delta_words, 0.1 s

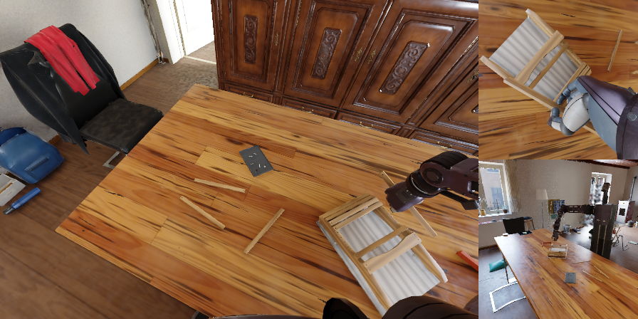R 473 551 260, 63 72 30, -67 70 -25, 3, tips 16 28 90, 15 49 91, 6 38 53, -8 36 47, -18 35 43. Base. Head -4 53. Camera 743, 0 80 60, 100 0 0

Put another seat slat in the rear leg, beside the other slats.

R left 7 down 12 away 2 tipnear 6 ccw 17 tipleft 4 close 3t500506497i501494497m500500500r500500501l500500500 B500500500
